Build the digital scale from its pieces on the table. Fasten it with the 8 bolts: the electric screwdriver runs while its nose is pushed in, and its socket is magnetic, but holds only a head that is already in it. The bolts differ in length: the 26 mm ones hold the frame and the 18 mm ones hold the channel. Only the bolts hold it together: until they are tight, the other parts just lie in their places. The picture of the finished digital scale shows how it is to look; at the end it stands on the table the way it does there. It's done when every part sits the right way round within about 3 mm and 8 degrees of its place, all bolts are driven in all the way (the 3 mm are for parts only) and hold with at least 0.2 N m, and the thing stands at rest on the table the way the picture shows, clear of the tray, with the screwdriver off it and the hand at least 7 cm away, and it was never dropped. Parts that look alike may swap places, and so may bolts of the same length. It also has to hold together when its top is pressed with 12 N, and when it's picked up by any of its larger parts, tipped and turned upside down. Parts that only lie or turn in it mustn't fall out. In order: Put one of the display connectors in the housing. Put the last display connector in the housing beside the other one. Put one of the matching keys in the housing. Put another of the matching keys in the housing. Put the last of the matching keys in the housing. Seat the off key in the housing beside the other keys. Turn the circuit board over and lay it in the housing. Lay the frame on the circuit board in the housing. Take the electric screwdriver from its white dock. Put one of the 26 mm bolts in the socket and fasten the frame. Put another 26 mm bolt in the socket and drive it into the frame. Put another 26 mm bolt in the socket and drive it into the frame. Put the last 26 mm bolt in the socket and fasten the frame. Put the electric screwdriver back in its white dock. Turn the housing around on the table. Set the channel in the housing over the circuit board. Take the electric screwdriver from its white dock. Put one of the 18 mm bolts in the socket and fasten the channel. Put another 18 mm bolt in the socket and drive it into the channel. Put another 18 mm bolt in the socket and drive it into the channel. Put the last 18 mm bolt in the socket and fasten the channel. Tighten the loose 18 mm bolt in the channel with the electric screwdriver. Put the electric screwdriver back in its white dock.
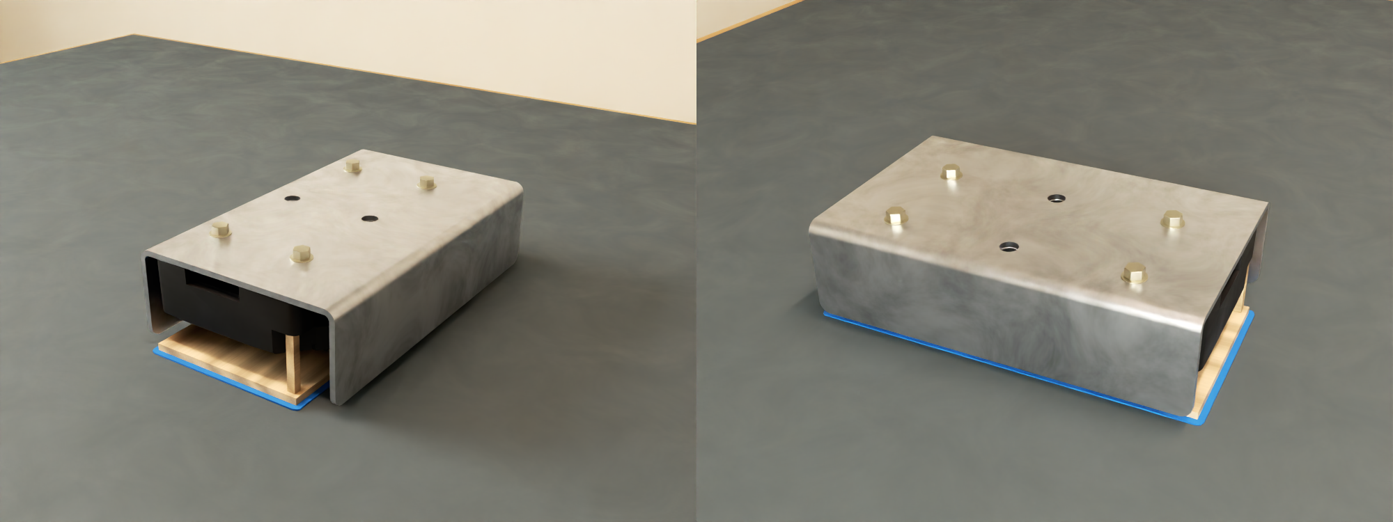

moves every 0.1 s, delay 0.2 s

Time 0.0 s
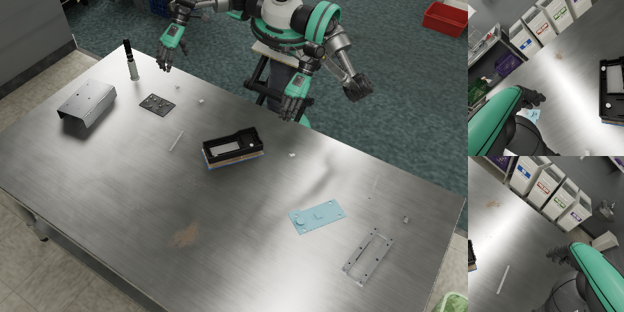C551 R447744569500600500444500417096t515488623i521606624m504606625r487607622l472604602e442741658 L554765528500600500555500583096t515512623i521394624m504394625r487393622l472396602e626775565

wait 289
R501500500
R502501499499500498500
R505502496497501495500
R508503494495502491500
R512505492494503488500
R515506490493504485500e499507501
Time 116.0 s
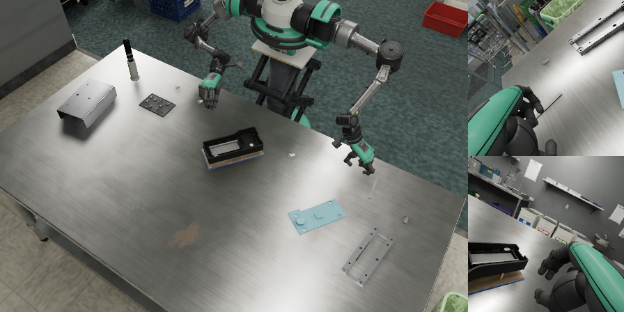C551 R479803569498586449454454424020t515529624i524564625m506564625r490540566l479539560e455796688 L626818492498600500419498558024t516481607i517427608m506456574r490460566l478461559e653747577

L529509490499493498500t500497500i500501500
L517515494499496499500t500502499i501505498m500500499r500500499l501500499
L507514497500498499500t500494496i502513494m500500497r500500497l501500497
Lt501486493i503519491m500500497
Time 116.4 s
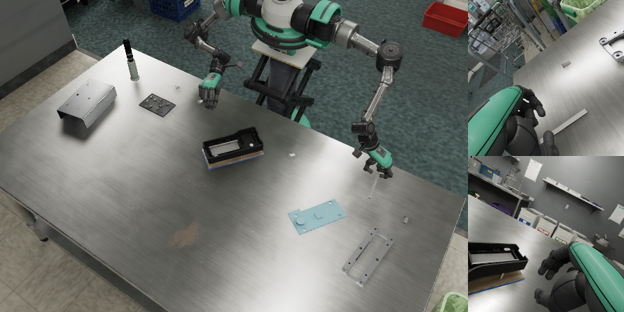C551 R479803570498586449454454424020t515529624i524564625m506564625r490540566l479539560e455796688 L640821488500600500412500548013t517472607i517433608m506456574r490460566l478461559e652748575

Lt502485494i503514494m500500497r500500497l500500497
Lt500504503i498491505m500500502r500500502l500500502
Lm500500502r500500502l500500502
L501500500i497489505m500500504
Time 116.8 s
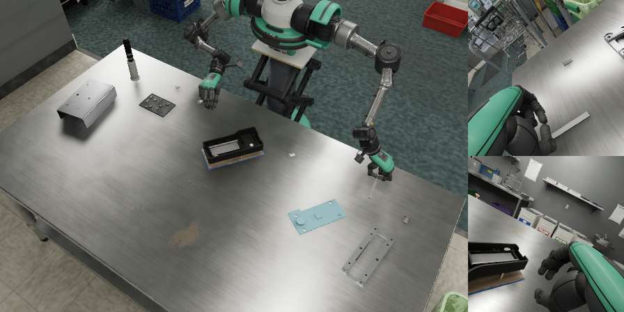C551 R479803569498586449454454424020t515529624i524564625m506564625r490540566l479539560e455796688 L641824487500600500412500547000t518462601i520449601m506456570r490460563l479461556e651748575

Lm500500502r500500501l500500502
Lr500500501
hold
hold
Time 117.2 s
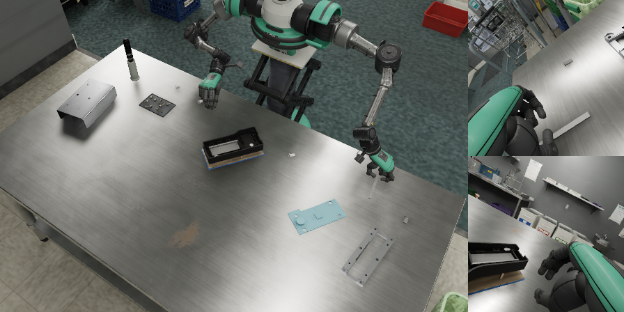C551 R479803569498586449454454424020t515529624i524564625m506564625r490540566l479539560e455796688 L642824487500600500412500547009t517471606i518436607m506456574r490460566l479461560e651748575

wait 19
L500504501
L500512501
L500519501
L500523502499499501500
L500521502
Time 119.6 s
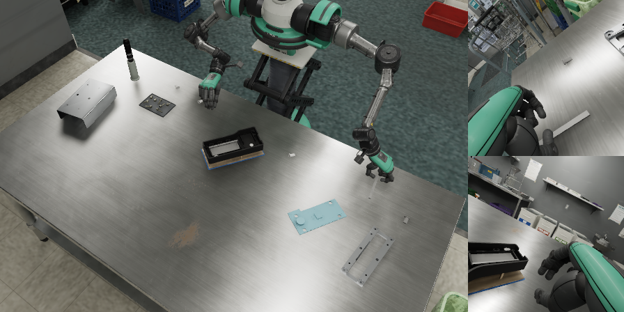C551 R479803570498586449454454424020t515529624i524564625m506564625r490540566l479539560e455796688 L642828488500600500412500547009t517471606i518436607m506456574r490460566l479461560e650749574

L499517501
L499510500
L500504500
hold
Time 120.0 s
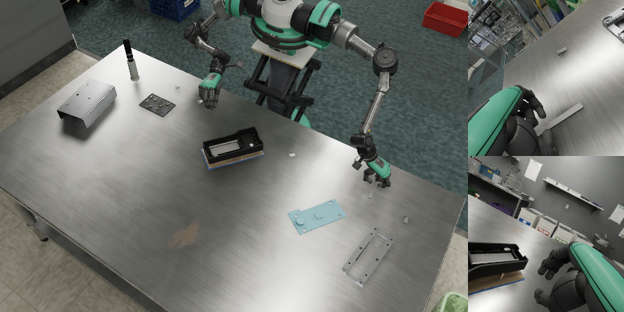C551 R479803569498586449454454424020t515529624i524564625m506564625r490540566l479539560e455796688 L641836488500600499411500546009t517471606i518436607m506456574r490460566l479461560e648750572

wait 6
L500500500
L500502500
L500503500
L500503500
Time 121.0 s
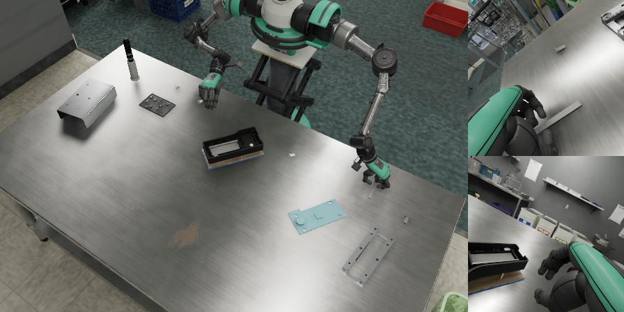C551 R479803569498586449454454424020t515529624i524564625m506564625r490540566l479539560e455796688 L641837488500600499411500546009t517471606i518436607m506456574r490460566l479461560e648750572

L499503499
L499503499
L500499500i500499501
hold
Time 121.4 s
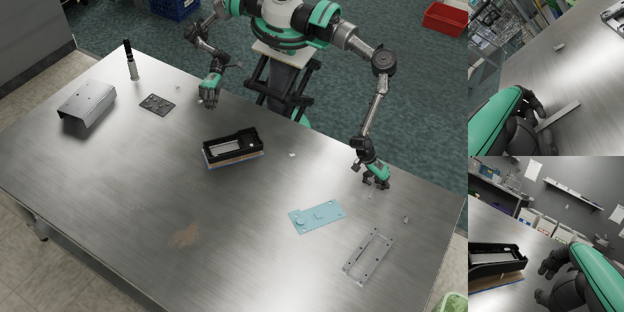C551 R479803570498586449454454424020t515529624i524564625m506564625r490540566l479539560e455796688 L641838488500600499411500546009t517471606i518436607m506456574r490460566l479461560e647751571

L500500500
hold
hold
hold
hold
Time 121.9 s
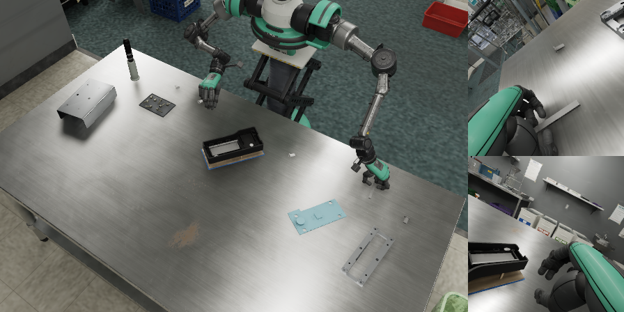C551 R479803570498586449454454424020t515529624i524564625m506564625r490540566l479539560e455796688 L641838488500600499411500546009t517470606i518435608m506456574r490460566l479461560e647750571

hold
Lt500496500i500504500
Lt500498499i500502499m500500499l500500499
Lt501496498i501504498m500500497r500500497l500500497
Lt501495498i501505498m500500497l501500497
Lm500500497r500500497
Lt500496499i500503499m500500497r500500497l501499498
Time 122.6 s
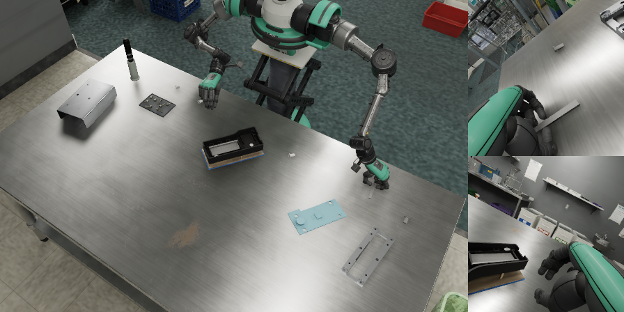C551 R479803569498586449454454424020t515529624i524564625m506564625r490540566l479539560e455796688 L641838488500600499411500546003t518466604i519440606m506456572r490460564l479461557e647751571

Lt500497500i500503500m500500497r500500497l500500498
L500500500t499503502i499497503m500500502r500500502l500500502
L500501500t500503501i500499501m500500505r500500505l500501504
Lt500499500i500501499m500500503r500500503l500500502
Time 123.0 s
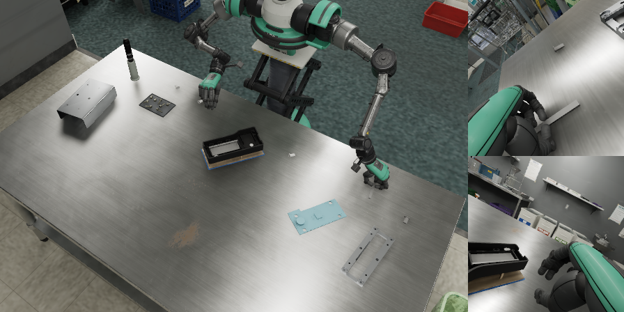C551 R479803570498586449454454424020t515529624i524564625m506564625r490540566l479539560e455796688 L641838488500600499411500546000t518463605i518442607m506456569r490460561l479461556e647750571

Lt501494498i501506498m500500497r500499498l500500498
L500500500m500500497r500500497
Lt500497499i500504499m500500497r500500497l501500497
Lt500495498i501504498m500500497r500500497l501499498
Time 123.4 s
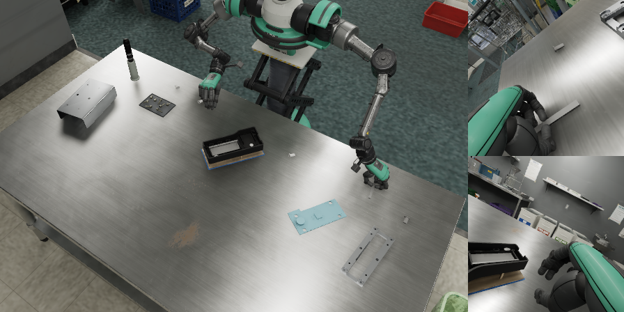C551 R479803570498586449454454424020t515529624i524564625m506564625r490540566l479539560e455796688 L641838488500600499411500546000t518464605i519443607m507457570r490459563l479461556e647751571

Li501505498m500500497l500499498
Lm500500497r500500497l500500498
Lm500500497r500499497l500500498
Ll500499498
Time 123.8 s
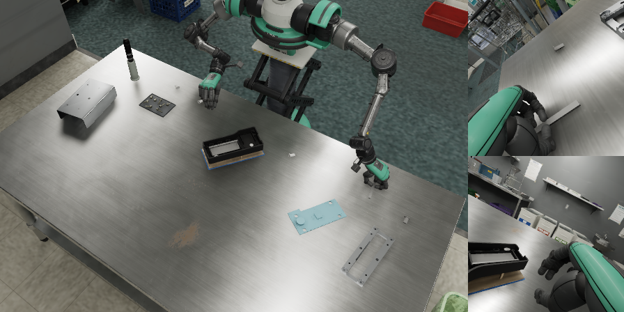C551 R479803570498586449454454424020t515529624i524564625m506564625r490540566l479539560e455796688 L641838488500600499411500546000t518463606i519443607m507456566r490460559l479460554e647751571

Lt500496498i500504498m500499498
Lr499499499l500499499
L500500501i501504498m500499499r499499499l500499499
Lt500495498i501505498
Lr500499499
hold
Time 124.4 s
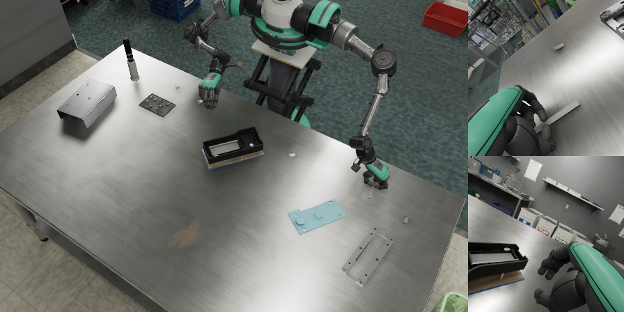C551 R479803570498586449454454424020t515529624i524564625m506564625r490540566l479539560e455796688 L641838488500600499411500546000t518463606i519443607m507455563r490457556l478458551e647750571

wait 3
Le501505501
hold
Lt500494497
hold
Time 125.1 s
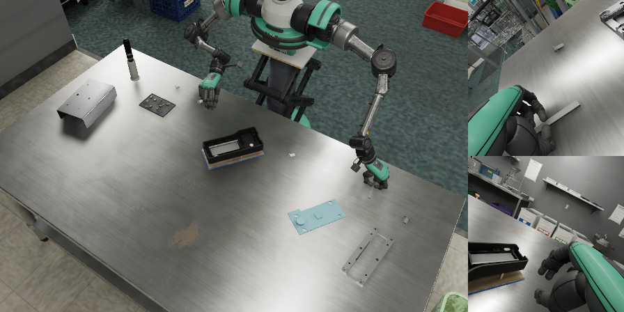C551 R479803570498586449454453424020t515529624i524564625m506564625r490540566l479539560e455796688 L641838488500600499411500546000t518463606i519443607m507455563r490457556l478458551e647752572

hold
hold
Li501506497
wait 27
R501499500500499500500 L500496500
R503498499501497500500 L499487500501500500500
R504496499502496499500 L496480502
R506495498503494499500 L492478506503501502500
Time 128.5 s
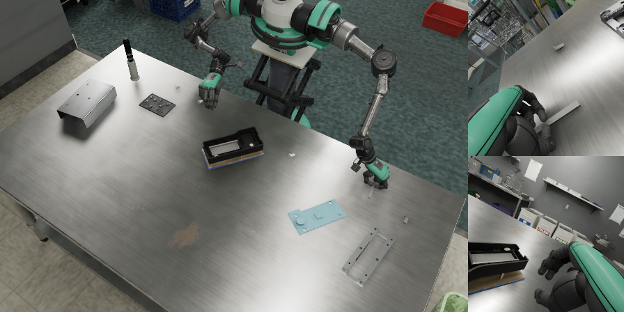C551 R479803569499586449455454424020t515529624i524564625m506564625r490540566l479539560e454796688 L641837488500600500411500546000t518463606i519443607m507455563r490457556l478458551e648751572

R508494498504492499500 L484481512506502505500
R510493497505490499500 L473486520509502508500
R511491496505489499500 L465489525512502509500
R511491496505489498500 L460489527513503510500
